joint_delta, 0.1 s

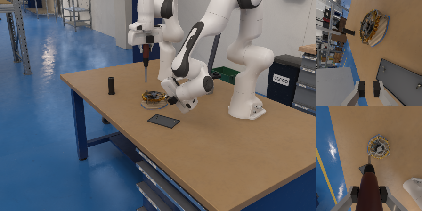R joints 7 -1 35 118 0 62 -49, 472 2 339, 0 1 -100, -100 0 0, 35. L joints -10 10 13 150 88 54 -43, 464 215 126, 14 -84 -53, -45 42 -79, 14. Camera 1313 1358 713, -52 -76 -40, -83 56 2

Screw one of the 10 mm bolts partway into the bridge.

R479443469570532481431490 L542484522494477384343500
